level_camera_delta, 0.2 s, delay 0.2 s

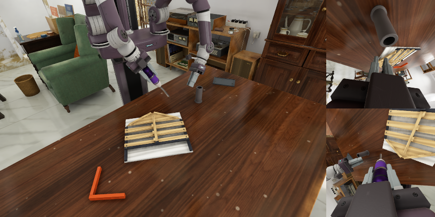R -76 390 729, 50 86 15, -72 50 -47, 35. L 132 535 879, -42 80 -44, 30 -33 -89, 14. Base. Camera 1423, -3 63 78, 100 5 0

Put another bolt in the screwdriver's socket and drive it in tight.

R438529471487508527465 L537517564484543461500
